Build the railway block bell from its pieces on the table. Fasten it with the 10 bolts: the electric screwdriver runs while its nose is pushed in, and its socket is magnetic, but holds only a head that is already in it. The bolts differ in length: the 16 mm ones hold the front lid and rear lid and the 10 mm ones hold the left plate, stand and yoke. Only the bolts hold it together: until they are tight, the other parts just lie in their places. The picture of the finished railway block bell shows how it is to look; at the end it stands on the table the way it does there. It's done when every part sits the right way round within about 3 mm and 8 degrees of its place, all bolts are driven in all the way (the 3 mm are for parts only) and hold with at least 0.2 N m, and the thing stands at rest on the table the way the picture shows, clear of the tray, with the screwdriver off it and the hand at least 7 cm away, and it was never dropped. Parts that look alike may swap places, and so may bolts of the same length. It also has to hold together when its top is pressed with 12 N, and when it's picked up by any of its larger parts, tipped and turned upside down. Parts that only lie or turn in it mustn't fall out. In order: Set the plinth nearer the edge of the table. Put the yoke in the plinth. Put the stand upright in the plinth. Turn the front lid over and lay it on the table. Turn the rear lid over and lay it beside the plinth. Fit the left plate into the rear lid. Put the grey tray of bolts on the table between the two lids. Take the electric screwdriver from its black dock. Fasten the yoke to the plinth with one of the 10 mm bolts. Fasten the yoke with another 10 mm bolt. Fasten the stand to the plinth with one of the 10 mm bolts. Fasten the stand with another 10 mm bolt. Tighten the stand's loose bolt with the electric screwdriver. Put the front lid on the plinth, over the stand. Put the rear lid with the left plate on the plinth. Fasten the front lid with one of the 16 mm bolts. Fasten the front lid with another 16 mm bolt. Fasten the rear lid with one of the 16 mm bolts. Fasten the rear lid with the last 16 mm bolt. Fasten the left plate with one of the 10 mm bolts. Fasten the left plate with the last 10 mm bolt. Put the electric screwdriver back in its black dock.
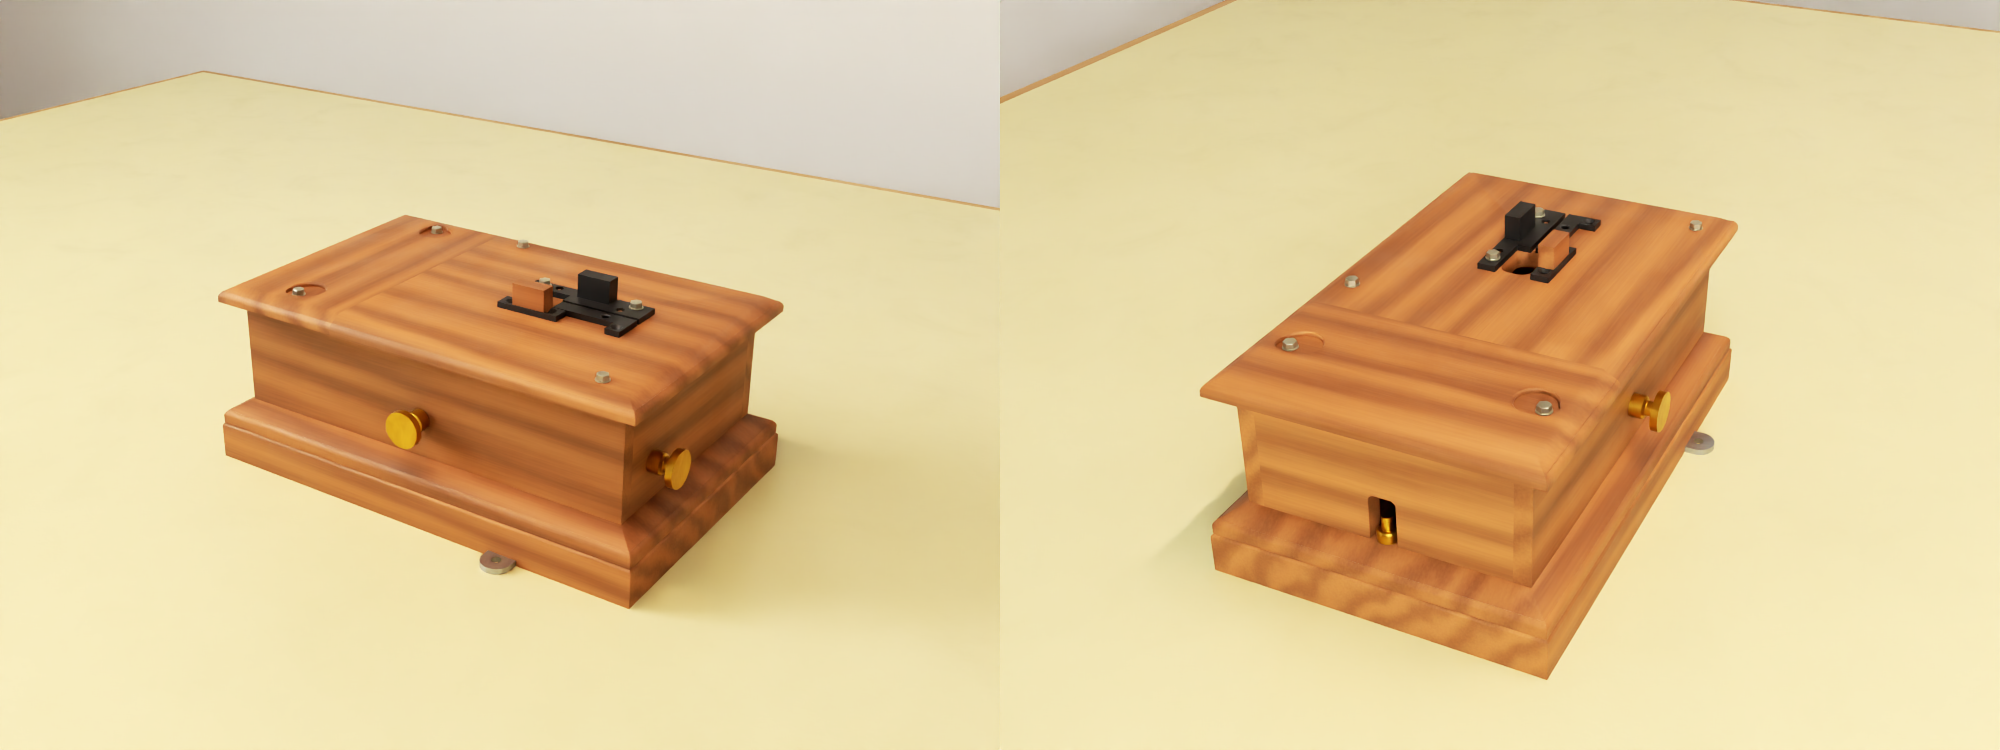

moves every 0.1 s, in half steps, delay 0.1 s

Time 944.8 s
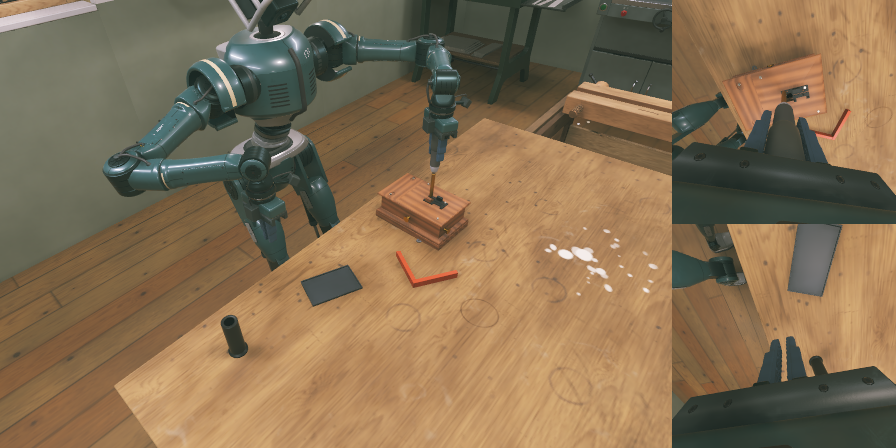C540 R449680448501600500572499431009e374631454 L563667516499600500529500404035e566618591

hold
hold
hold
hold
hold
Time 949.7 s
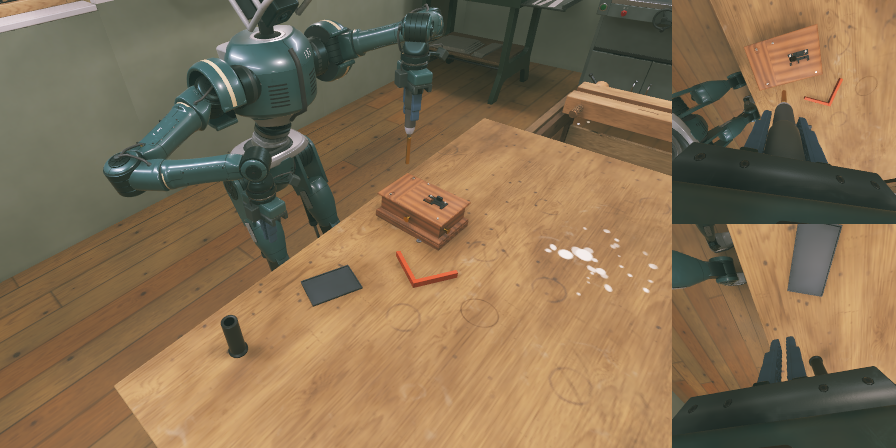C540 R449680448501600500572499431009e374631454 L539631509500600500528500404035e560595580

L440500482
L459498488
L473498492
L486498496
hold
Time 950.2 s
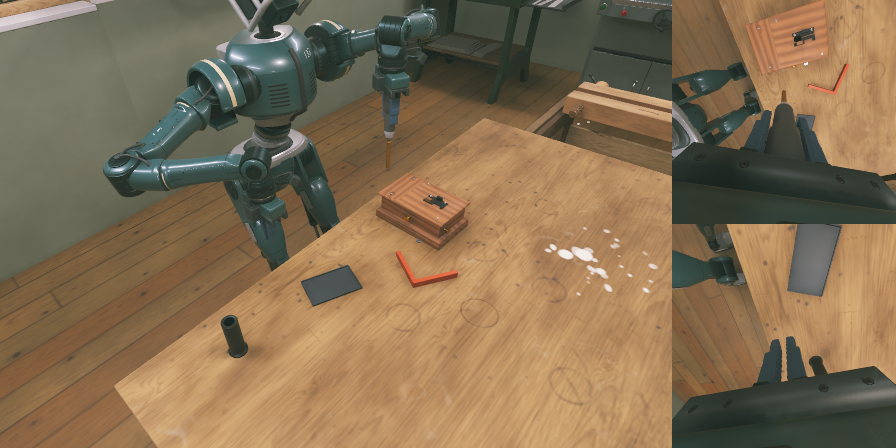C540 R449680448501600500572499431009e374631454 L527631505499600500528500404035e557594572

hold
hold
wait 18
B500498500
B500495500
B500492500
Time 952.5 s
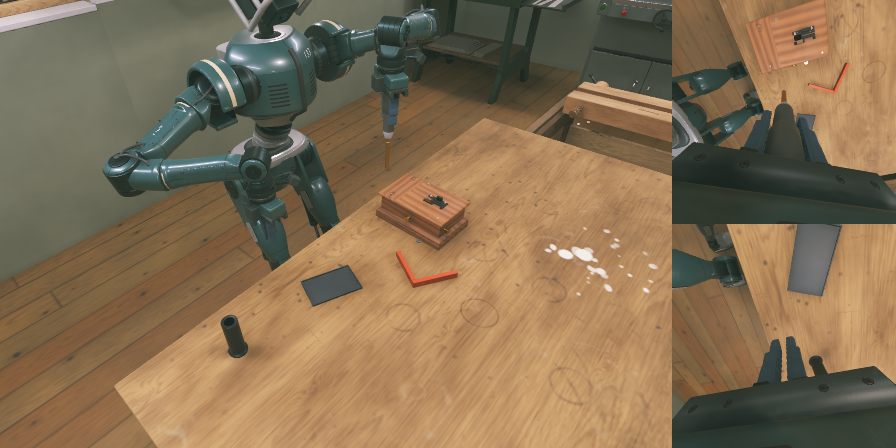C540 R449680447501600500572499431009e374631453 L526631504499600500528500404035e556594571

B500490500
B500487500
B500485500
B500483500
B501481500
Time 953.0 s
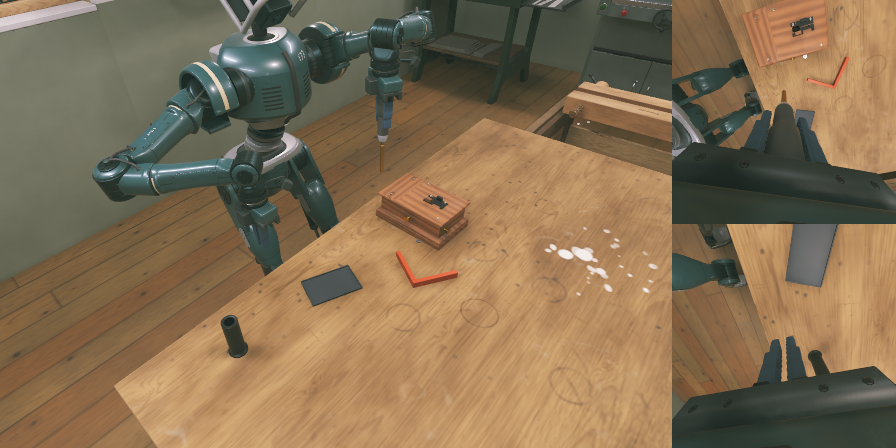C540 R444680443501600500572499431009e370631450 L522631500499600500528500404035e552594567

B501478500
B500476500
B500475500
B500473500
B501471500
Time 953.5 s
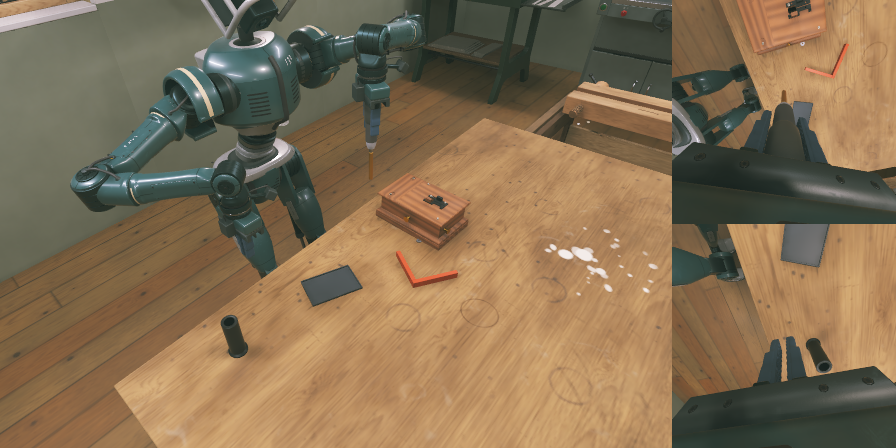C540 R436680434501600500572499431009e362631441 L514631491499600500528500404035e544594559

B500468500
B500467500
B500466500
B501465500
B501463500
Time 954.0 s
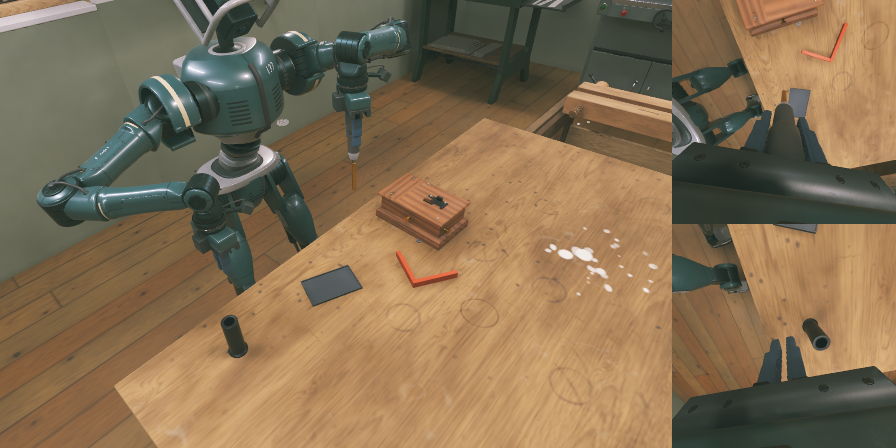C540 R424680422501600500572499431009e351631429 L502631479499600500528500404035e533594547

B501462500
B500461500
B500460500
B500459500
B501459500
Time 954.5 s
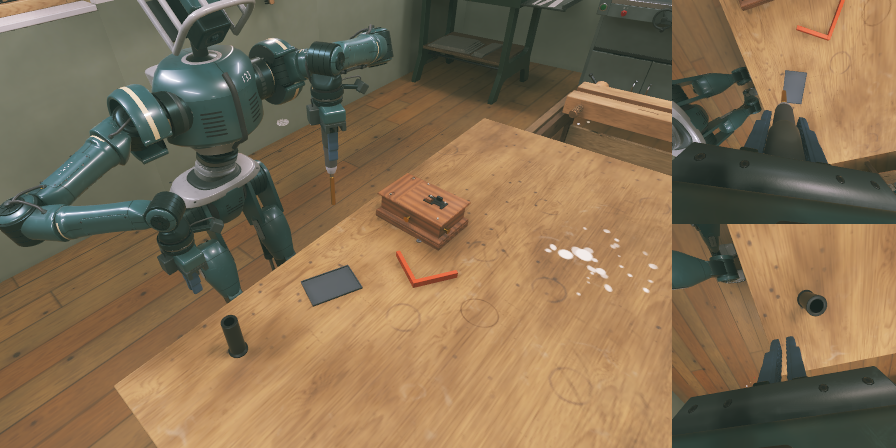C540 R410680407501600500572499431009e337631414 L488631464499600500528500404035e519594532

B501459500
B501459500
B500459500
B500459500
B500459500
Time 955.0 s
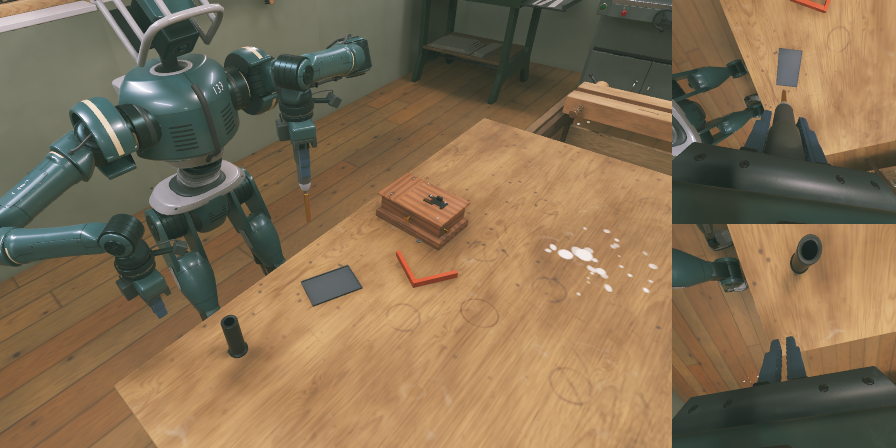C540 R395680391501600500572499431009e322631399 L473631448499600500528500404035e504594516

B501459500
L500498500 B501459500
B501460500
B500462500
B500463500
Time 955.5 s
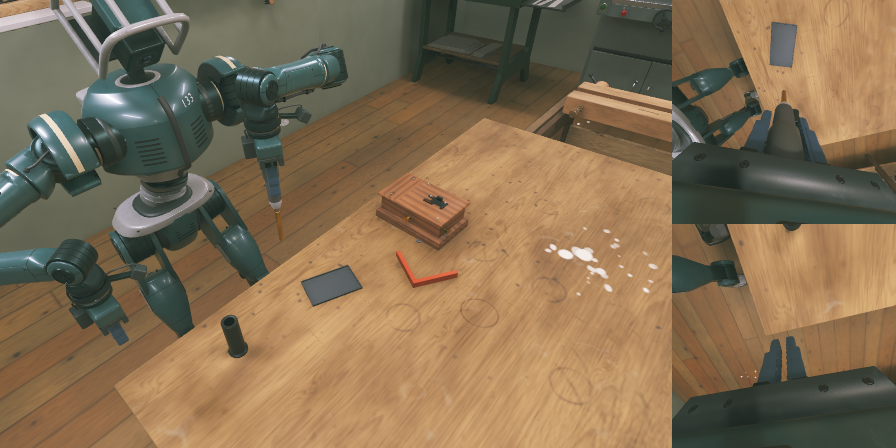C540 R380680375501600500572499431009e307631383 L458631432499600500528500404035e489594501

B500463500
B501464500
B501466500
B501468500
B500470500
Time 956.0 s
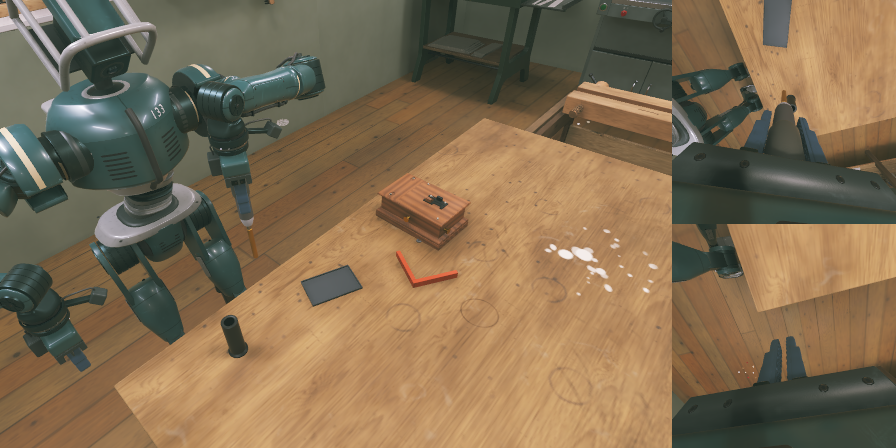C540 R366680360501600500572499431009e291631367 L444631417499600500528500404035e473594484

B500471500
B500473500
B500475500
B500477500
B501478500
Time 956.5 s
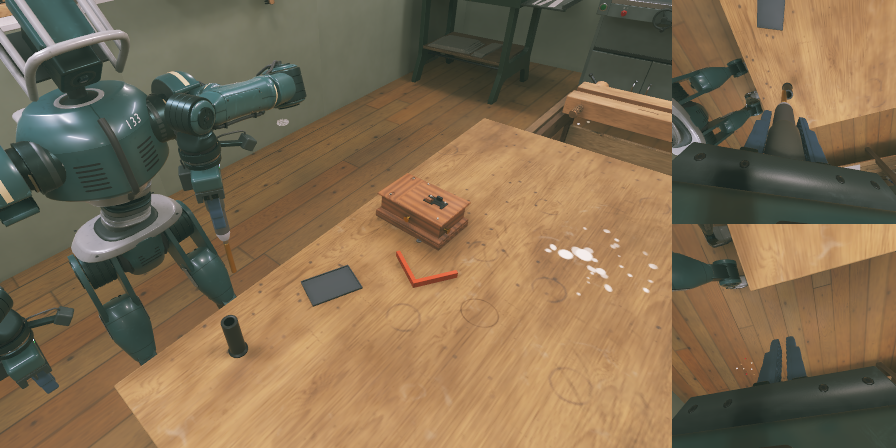C540 R357680351501600500572499431009e283631358 L435631408499600500528500404035e465594476

B501481500
B500483500
B500486500
B500488500
B500491500
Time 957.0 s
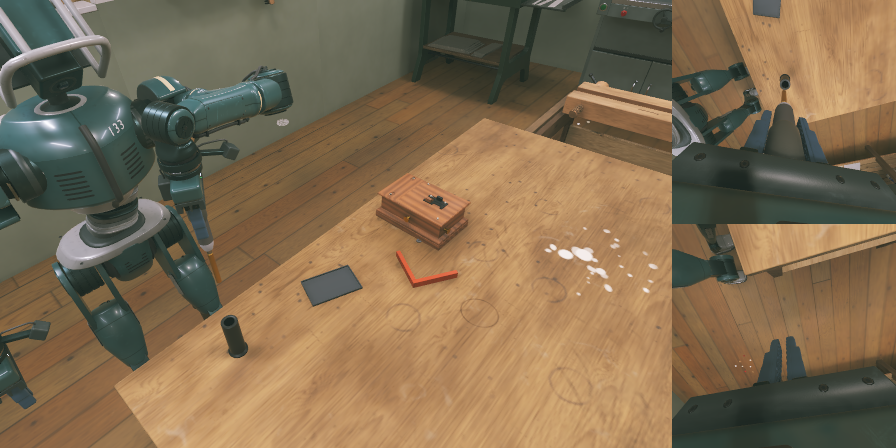C540 R351680344501600500572499431009e277631351 L429631401499600500528500404035e459594469

B500493500
B500496500
hold
hold
hold
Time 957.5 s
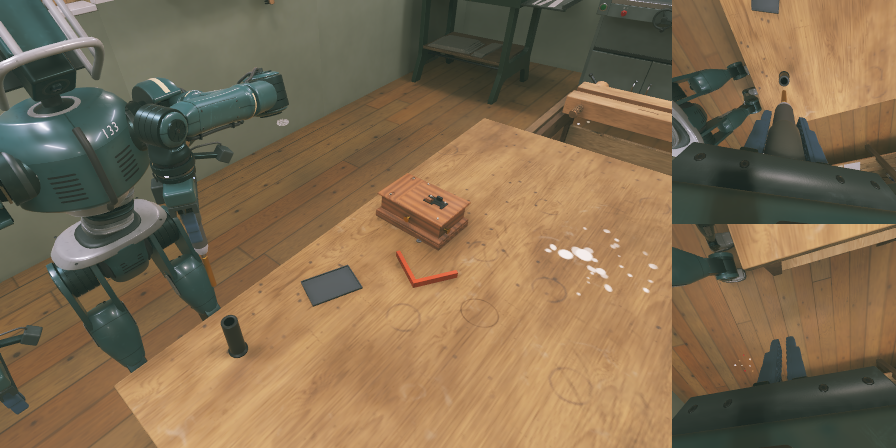C540 R349680343501600500572499431009e274631349 L427631400499600500528500404035e456594467

hold
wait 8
L500500500
L500508500
L502522501
L502546501
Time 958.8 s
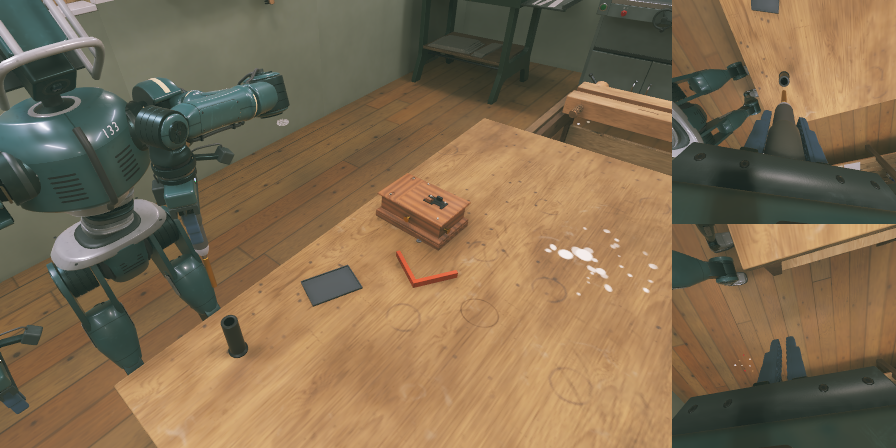C540 R349680343501600500572499431009e274631349 L427634400499600500528500404035e457595467

L502566501
L503580503
L503582503
L501574503
L502558501
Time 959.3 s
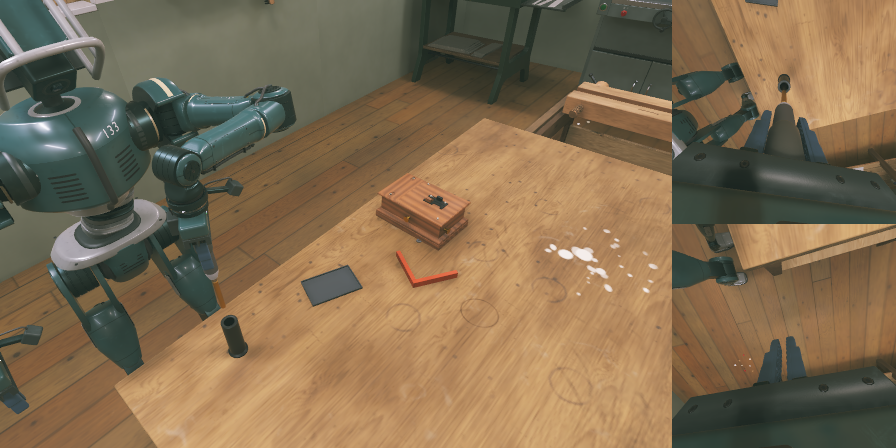C540 R349680343501600500572499431009e274631349 L428654400499600500528500404035e460605468

L502538501
L502522501
L500510500
hold
hold
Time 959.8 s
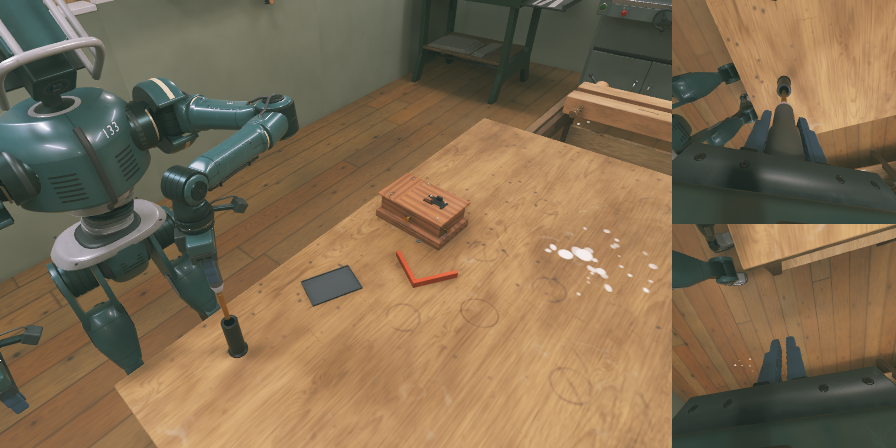C540 R349680343501600500572499431009e274631349 L428660400499600500528500404035e460608468

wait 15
L500500500
L500506500
L499512502
L499516502
L502518501
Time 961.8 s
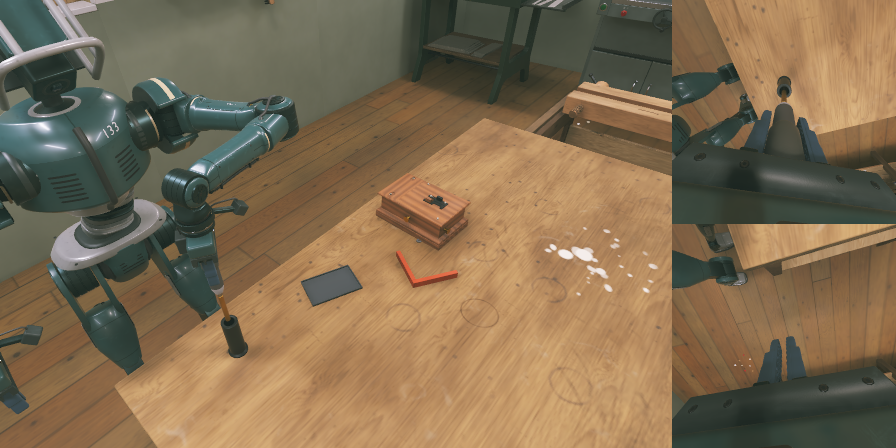C540 R349680343501600500572499431009e274631349 L428662400499600500528500404035e461609468

L500520500
L500520500
L500526500
L500534500
L500544500
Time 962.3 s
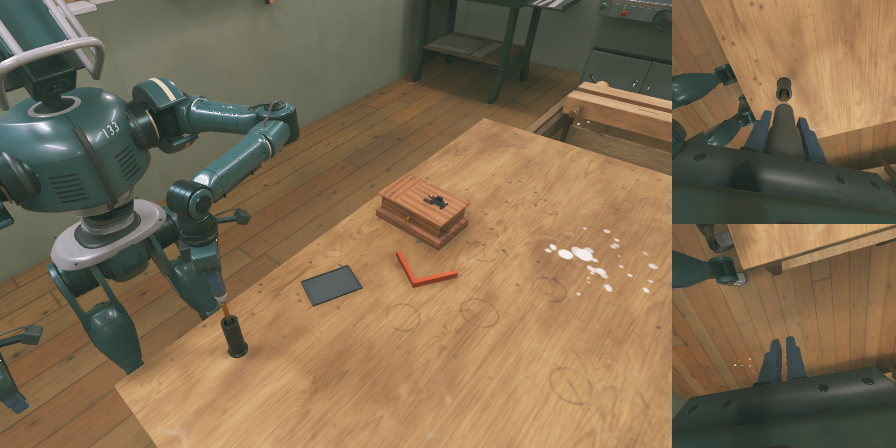C540 R349680343501600500572499431009e274631349 L428668400499600500528500404035e461612468

L500548500
L500548500
L499548502e499516497
L497548501
L498546499
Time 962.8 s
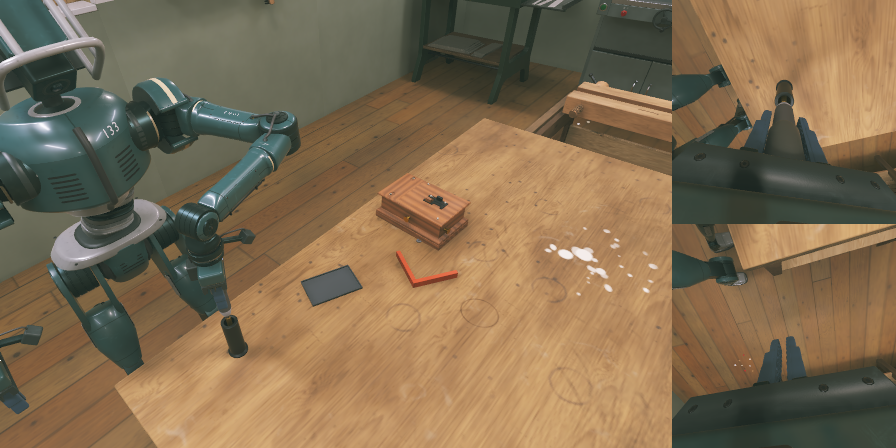C540 R349680343501600500572499431009e274631349 L428682400499600500528500404035e461618468

L500538500
L500528500
L500516500
L500510500
hold
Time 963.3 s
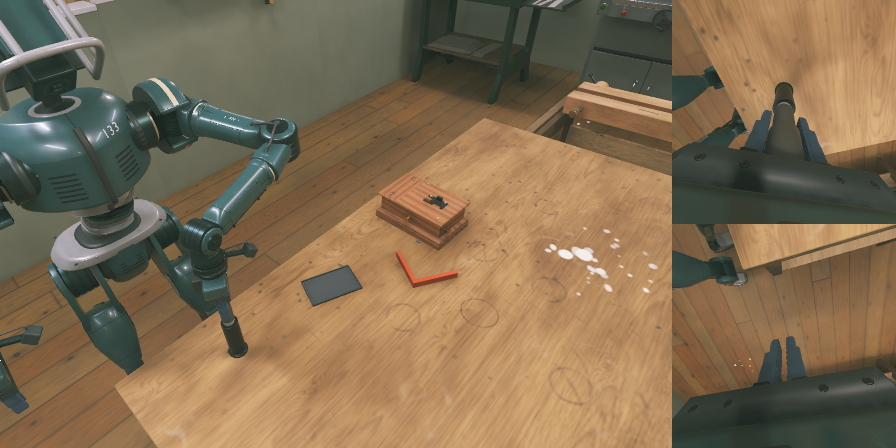C540 R349680343501600500572499431009e274631349 L428690400499600500528500404035e460622467

hold
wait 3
L499504502502500501515
hold
L500504500500500500500
hold
